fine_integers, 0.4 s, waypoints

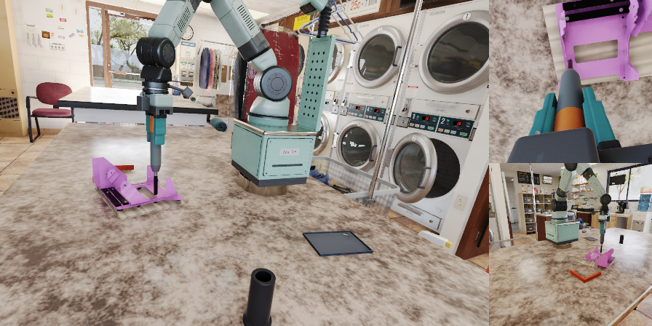R 409 77 201, 0 0 -100, 34 -94 0, 30. Camera 500 835 371, -42 -86 -28, -91 41 10
40895,7652,20054,-30921,-5477,-5,2959

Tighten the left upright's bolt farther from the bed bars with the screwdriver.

40897,7688,19517,-30923,-5459,-2,0
